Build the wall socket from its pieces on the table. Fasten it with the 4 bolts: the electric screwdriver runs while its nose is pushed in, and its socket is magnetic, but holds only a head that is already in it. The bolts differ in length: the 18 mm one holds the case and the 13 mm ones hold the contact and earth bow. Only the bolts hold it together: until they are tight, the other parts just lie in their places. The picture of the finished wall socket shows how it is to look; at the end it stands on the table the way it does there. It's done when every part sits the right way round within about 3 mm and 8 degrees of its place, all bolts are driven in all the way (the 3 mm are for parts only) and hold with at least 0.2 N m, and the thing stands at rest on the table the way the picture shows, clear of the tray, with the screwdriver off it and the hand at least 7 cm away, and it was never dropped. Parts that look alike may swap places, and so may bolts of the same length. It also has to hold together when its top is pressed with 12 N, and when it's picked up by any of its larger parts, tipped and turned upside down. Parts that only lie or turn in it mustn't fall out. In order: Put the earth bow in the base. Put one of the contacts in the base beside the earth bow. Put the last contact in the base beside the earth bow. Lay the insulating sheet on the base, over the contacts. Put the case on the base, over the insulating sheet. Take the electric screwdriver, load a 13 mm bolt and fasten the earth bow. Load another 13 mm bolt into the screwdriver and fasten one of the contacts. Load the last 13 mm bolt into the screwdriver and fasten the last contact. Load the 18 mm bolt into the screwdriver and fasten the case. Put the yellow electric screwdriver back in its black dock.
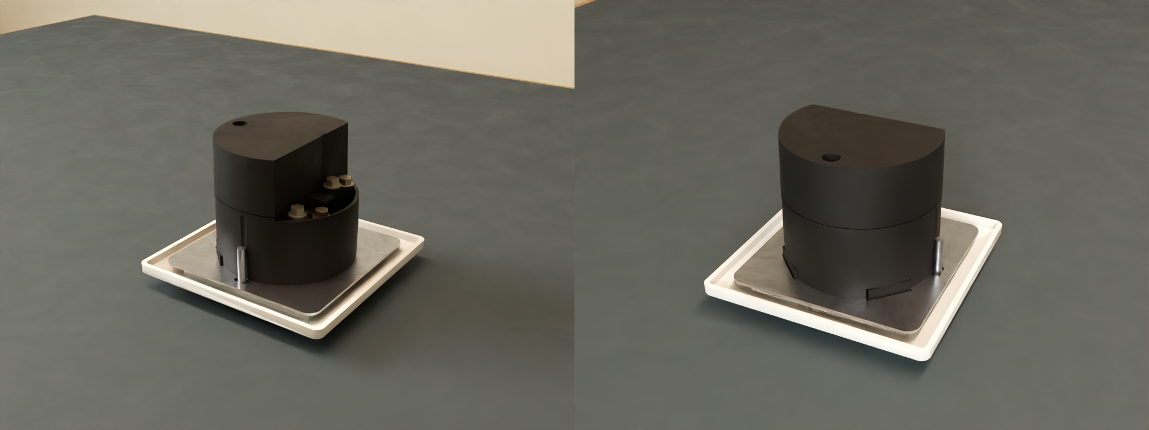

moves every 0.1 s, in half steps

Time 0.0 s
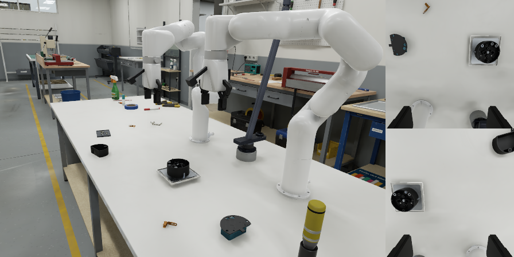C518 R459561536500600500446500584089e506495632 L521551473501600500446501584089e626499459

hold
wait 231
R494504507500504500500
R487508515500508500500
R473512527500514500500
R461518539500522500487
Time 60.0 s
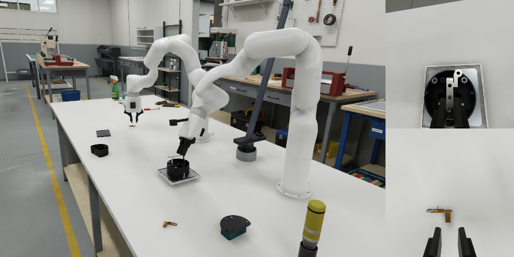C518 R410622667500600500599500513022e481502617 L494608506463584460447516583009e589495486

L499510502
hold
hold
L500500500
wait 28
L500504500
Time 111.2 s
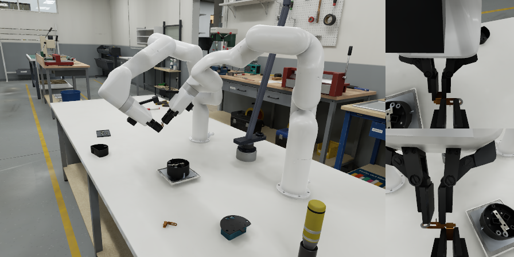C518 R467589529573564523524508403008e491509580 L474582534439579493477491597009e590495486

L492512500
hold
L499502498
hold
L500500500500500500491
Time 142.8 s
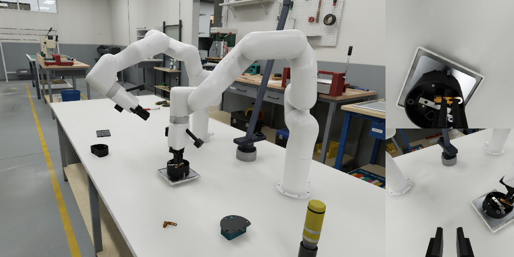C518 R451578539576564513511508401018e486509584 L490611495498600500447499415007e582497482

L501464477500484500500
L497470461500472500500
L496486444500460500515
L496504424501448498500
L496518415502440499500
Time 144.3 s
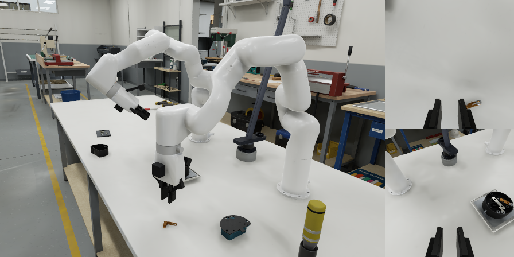C518 R451578539576564513511508401018e486509584 L485618436500600501580501440022e568503472

L497522426500446500500
L494514442500460500500
L494510463500474500500
L499506475498484499500
L499504489
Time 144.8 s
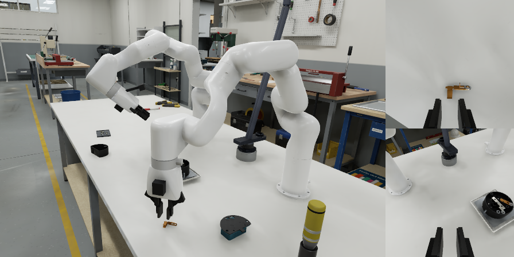C518 R451578539576564513511508401018e486509584 L484622420500600501597500475022e562508468

L499500498
hold
hold
hold
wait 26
L498504499
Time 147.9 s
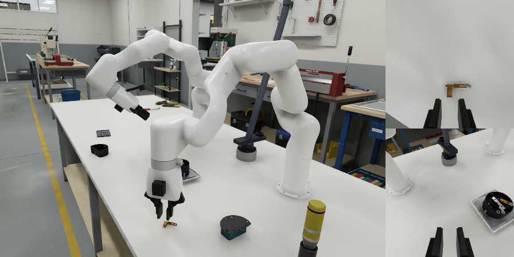C518 R451578539576564513511508401018e486509584 L484622419500600500597500476022e562508468

L497510497
L497520495500502500500
L499528496499504502500
L501530498499506502500
L501528498500504500500
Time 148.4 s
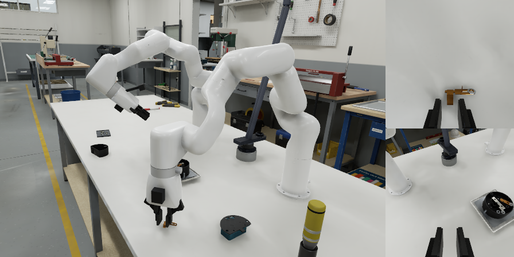C518 R451578539576564513511508401018e486509584 L484628419499600500596501473022e559510467

L501520496
L502514499
L499504498
hold
hold
L500500500500500500478
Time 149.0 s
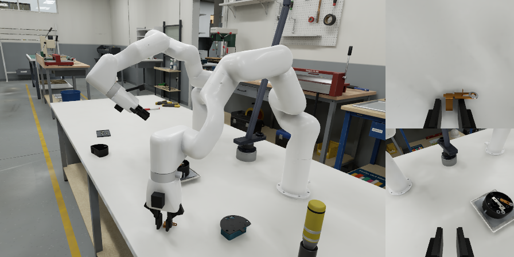C518 R451578539576564513511508401018e486509584 L484631418500600500596500473022e557512466

hold
hold
hold
hold
hold
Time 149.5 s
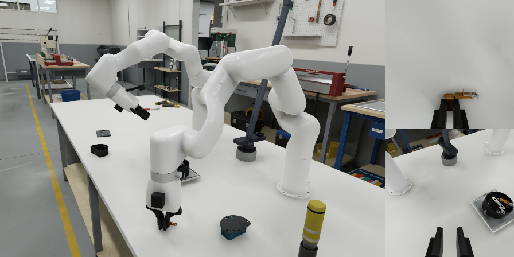C518 R451578539576564513511508401018e486509584 L484631418500600500596500473008e557512466

L500498500
L500488500
L499474502
L498458501
L499452502
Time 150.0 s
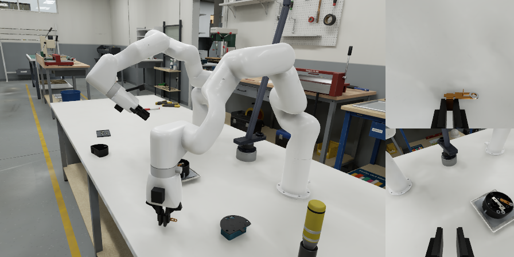C518 R451578539576564513511508401018e486509584 L484626419500600500596500473008e560510467

L501458498
L501474498
L502490501
hold
L500500500
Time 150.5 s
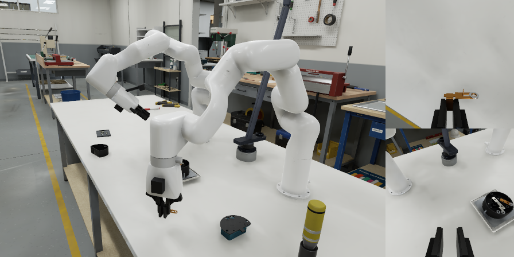C518 R451578539576564513511508401018e486509584 L484620418500600500596500473008e563507468

hold
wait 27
L499496504499498502500
L499492510501494502500
L502482521502486507500
L509472534503476509500
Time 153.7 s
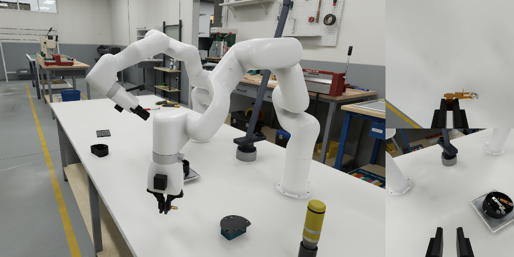C518 R451578539576564513511508401018e486509584 L484617421496600501598504481008e565506469

R503498497 L514460550504466514500
R509494490500502500500 L519450570507458517500
R519488479498506499500 L522444580509454517500
R529486467494510500500 L523442582511450518500
R541484454492514500492 L525440585513448519500
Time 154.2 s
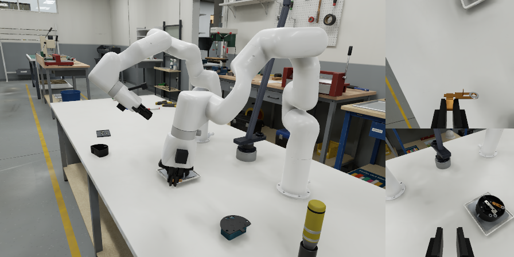C518 R456576533576564507505505400018e488507585 L490603441479598503595519523007e585496474

R553480441492518500500 L524438580515450519500
R562478433490520499500 L523438578519452520500
R566476426487522500500 L520438579521450519500
R564476425487522500500 L520440581522450517500
R562474427488522498500 L519440583522452517500
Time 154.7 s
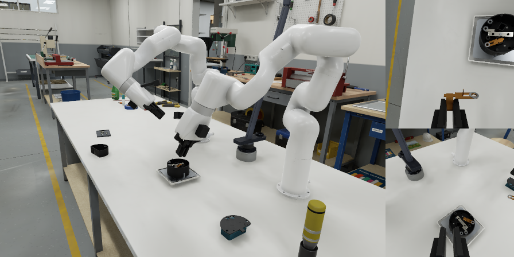C518 R472570514576563487487496401010e497501591 L496587462460592506570526566007e612494476

R560472426488522498500 L518442585526454518500
R559474430490522499500 L518448580526458518500
R555478435490520499500 L519454570525462516500
R546482443490516499500 L518460560521468513500
R532486455492512500500 L514470544516476509500
